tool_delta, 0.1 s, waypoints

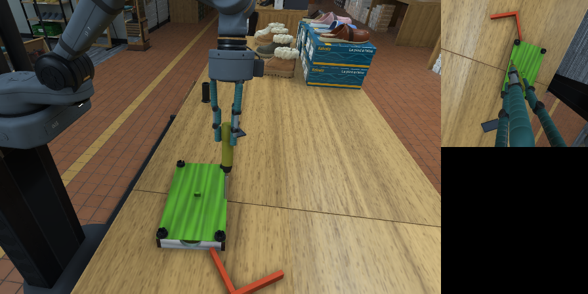R 26 353 558, -1 97 -23, -54 -20 -82, 34. Base. Camera 610, 1 57 82, 100 -2 0

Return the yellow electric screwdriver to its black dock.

R499499499499500500491 B500608501
